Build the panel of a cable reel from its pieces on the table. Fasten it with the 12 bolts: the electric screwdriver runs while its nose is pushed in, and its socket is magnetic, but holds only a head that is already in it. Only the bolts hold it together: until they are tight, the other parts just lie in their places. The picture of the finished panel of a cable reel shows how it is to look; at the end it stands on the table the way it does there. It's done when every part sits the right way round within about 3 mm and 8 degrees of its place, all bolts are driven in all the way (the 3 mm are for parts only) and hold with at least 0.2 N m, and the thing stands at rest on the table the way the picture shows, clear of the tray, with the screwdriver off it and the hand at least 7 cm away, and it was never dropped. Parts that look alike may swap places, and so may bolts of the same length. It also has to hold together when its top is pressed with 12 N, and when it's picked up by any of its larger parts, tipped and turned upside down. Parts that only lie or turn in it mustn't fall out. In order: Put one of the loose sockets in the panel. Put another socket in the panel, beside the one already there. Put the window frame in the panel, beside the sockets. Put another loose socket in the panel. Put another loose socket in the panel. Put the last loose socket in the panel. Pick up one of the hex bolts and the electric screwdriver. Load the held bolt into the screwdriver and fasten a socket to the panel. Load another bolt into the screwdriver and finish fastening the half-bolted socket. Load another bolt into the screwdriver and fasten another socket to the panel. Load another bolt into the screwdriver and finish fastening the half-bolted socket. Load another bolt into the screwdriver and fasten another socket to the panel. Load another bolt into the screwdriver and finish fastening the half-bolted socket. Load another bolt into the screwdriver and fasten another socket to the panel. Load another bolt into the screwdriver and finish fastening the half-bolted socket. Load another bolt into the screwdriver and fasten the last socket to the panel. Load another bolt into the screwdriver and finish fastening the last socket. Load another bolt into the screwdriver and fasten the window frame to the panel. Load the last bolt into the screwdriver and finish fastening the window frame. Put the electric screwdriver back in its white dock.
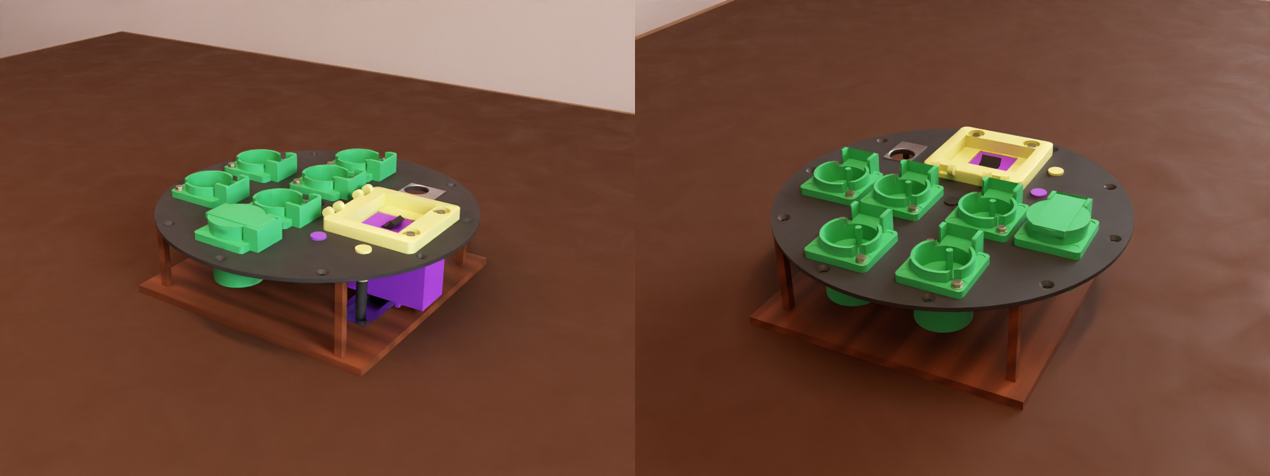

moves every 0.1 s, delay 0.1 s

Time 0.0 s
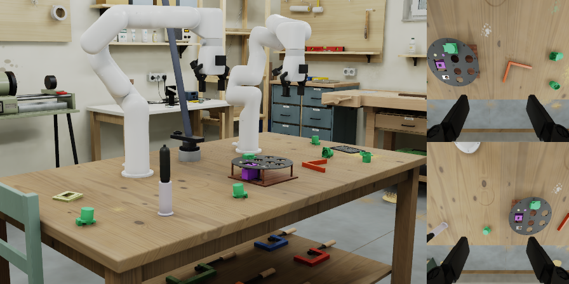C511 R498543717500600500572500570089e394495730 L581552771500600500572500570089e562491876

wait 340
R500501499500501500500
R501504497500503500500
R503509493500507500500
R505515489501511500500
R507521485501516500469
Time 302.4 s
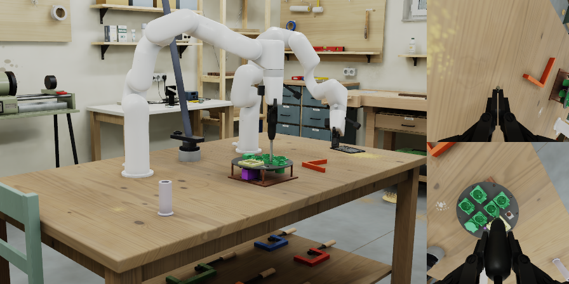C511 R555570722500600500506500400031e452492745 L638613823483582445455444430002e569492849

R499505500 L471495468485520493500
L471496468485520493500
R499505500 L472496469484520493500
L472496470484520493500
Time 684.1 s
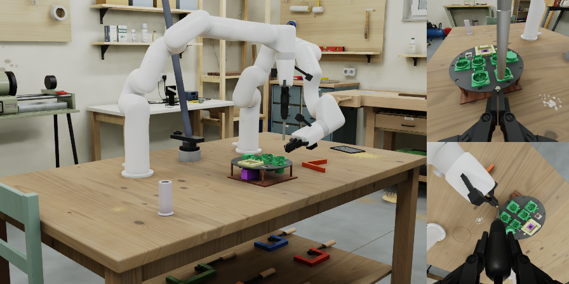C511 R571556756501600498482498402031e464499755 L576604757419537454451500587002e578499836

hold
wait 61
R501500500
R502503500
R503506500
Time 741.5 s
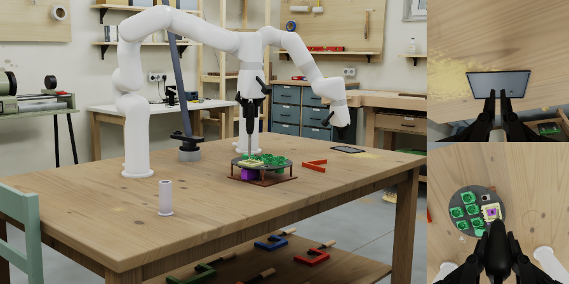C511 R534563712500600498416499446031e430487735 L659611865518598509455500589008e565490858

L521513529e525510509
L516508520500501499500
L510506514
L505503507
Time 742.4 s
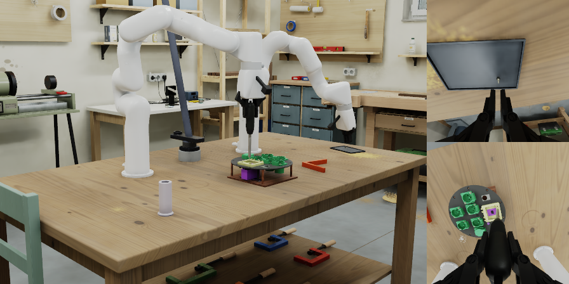C511 R534563712500600498416499446031e430487736 L669617879518598509455500589008e577495862

hold
hold
hold
hold
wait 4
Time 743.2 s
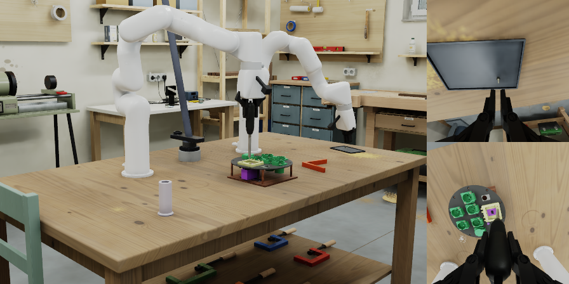C511 R533563712500600498416499446031e430487735 L669617879518598509455500589008e577495862

hold
hold
hold
hold
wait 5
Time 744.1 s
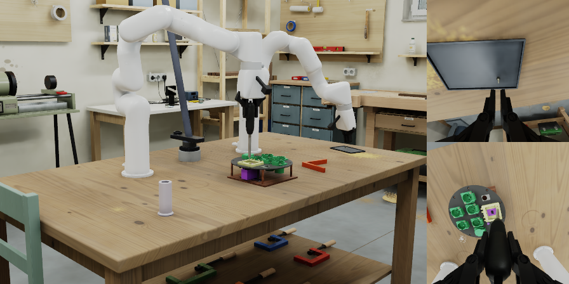C511 R533563712500600498416499446031e430487735 L669617879518598509455500589008e577495862

hold
hold
hold
hold
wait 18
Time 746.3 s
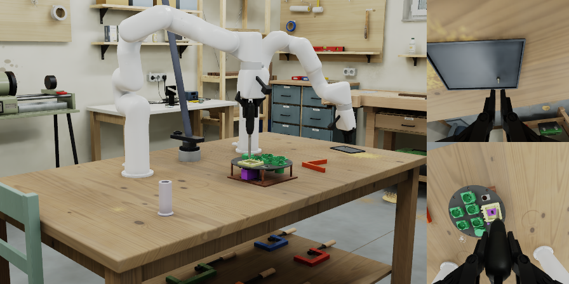C511 R533563712500600498416499446031e430487735 L669617879518598509455500589008e577495862

hold
hold
hold
hold
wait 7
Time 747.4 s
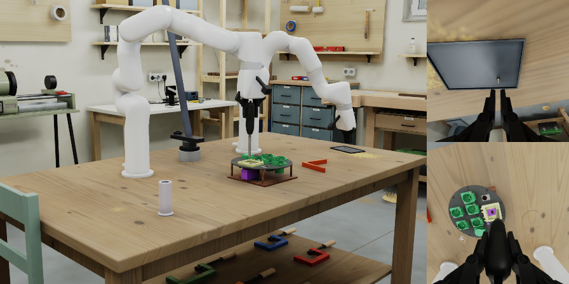C511 R533563712500600498416499446031e430487735 L669617879518598509455500589008e577495862

hold
hold
hold
hold
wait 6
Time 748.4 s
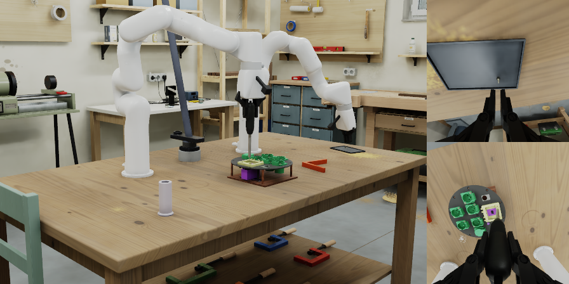C511 R533563712500600498416499446031e430487735 L669617879518598509455500589008e577495862

hold
hold
hold
hold
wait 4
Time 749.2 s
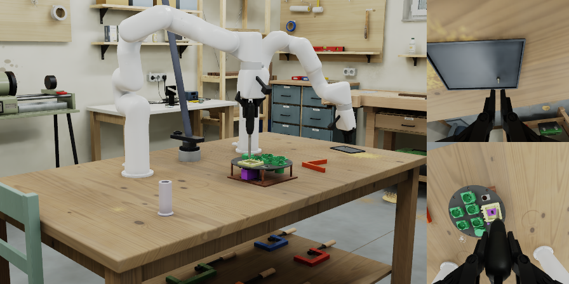C511 R533563712500600498416499446031e430487735 L669617879518598509455500589008e577495862

hold
hold
hold
hold
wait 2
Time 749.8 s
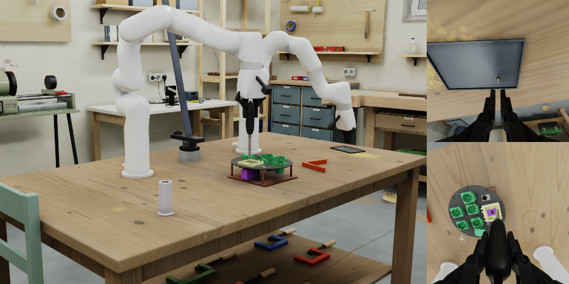C511 R533563712500600498416499446031e430487735 L669617879518598509455500589008e577495862

hold
hold
hold
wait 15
R501503499 L500503501501498499500
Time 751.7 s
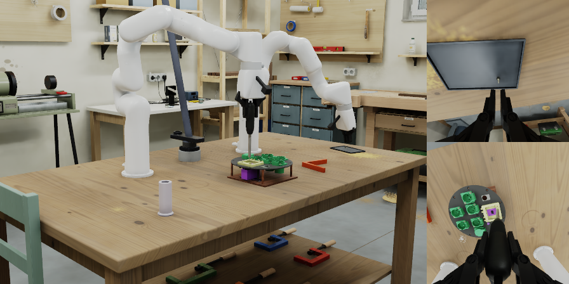C511 R533563712500600498416499446031e430487735 L669617879518598509455500589008e577495862

R502507497 L500506501502496497500
R501509497 L499510501502495496500
R501508497 L500510501502494496500
R501506499 L499510500502495497500
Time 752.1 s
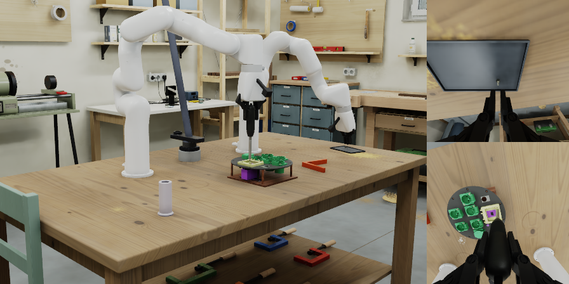C511 R534566712500600498416499446031e431487736 L669619880521597512451500587008e578496861

R501503500 L500508499
R501501501 L500506500
R500502501 L500504500
hold
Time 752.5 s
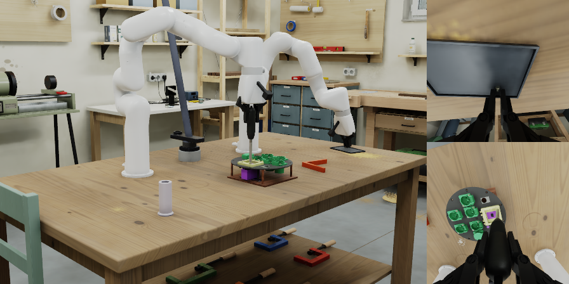C511 R534568711500600498416499446031e432487737 L669623880523596514447500585008e581497859

hold
hold
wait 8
L500500500500500500495
R500500500
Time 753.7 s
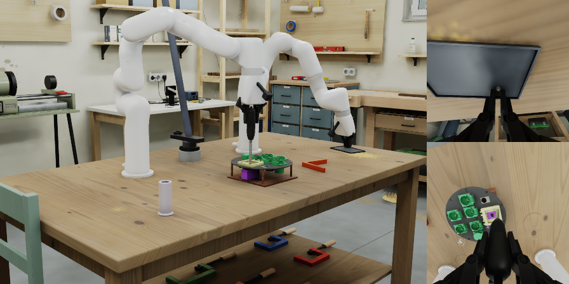C511 R534569711500600498416499446031e432487737 L669623880523596514447500585008e581497859

R500501500
R499502500
R499503499
R500502500
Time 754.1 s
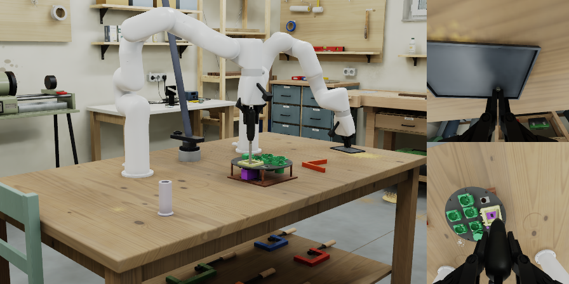C511 R534569711500600498416499446031e432487737 L669623880523596514447500585002e581497859

R500502500
R500503500
R500504500 L501499500
R500505500 L501496500
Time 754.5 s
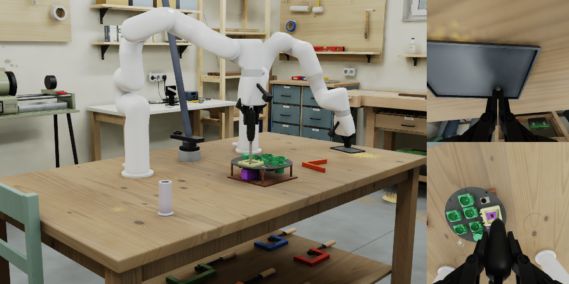C511 R534570711500600498416499446031e432487737 L669623880523596514447500585002e581497859

L499492498
R499505500 L495489493499500502500
L491490488498500504500
L486490480496500506500
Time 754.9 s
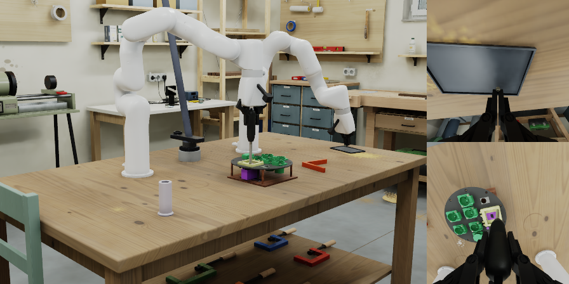C511 R534570711500600498416499446031e433487737 L668620878522597513447500585002e578496859

L480492474495500508500
R499505500 L476493468495500509500
L473496464494500511500
L471497460493501511500
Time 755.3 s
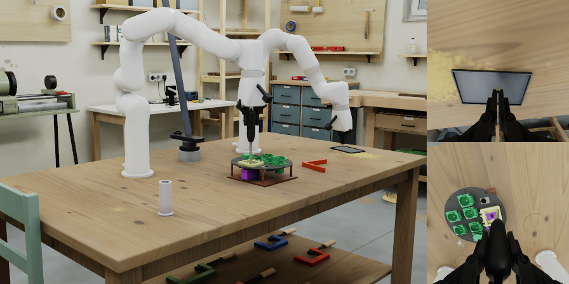C511 R534570711500600498416499446031e433487737 L658617866510599507447500585002e571492858

L471496461493501511500
R499505501 L471496462494500511500
L471496462494500512500
L471496461493501512500
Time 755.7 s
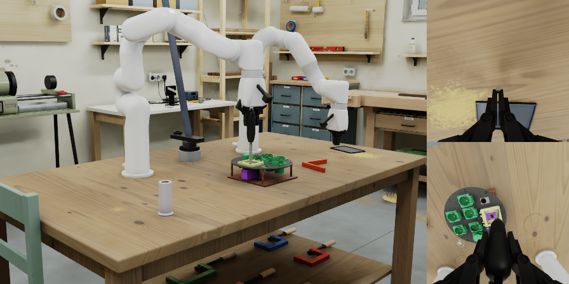C511 R534571711500600498416499446031e433487737 L646615849494600497448499585002e566490857

L473496463493500511500
R499505500 L472496461493500511500
L472496460493500511500
R499505500 L473496460493501511500
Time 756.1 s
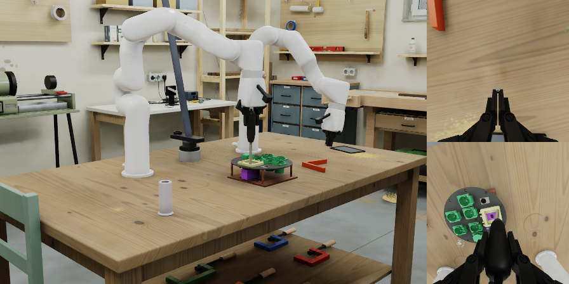C511 R534571711500600498416499446031e433487737 L633613833478597488449499586002e563489855

L473496461493501511500
L472496461494500511500
R499505500 L472496463494500511500
L471496463493500511500
